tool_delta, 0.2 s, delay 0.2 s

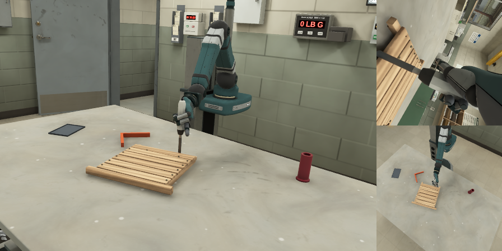R -54 354 1165, -80 37 -47, 48 -6 -87, 0, tips 65 96 79, 21 33 71, 5 34 61. Base. Camera 501, 2 29 96, 100 -6 0

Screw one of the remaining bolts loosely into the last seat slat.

R499501500500501500500t499499502i500501492m500504494 B500500500
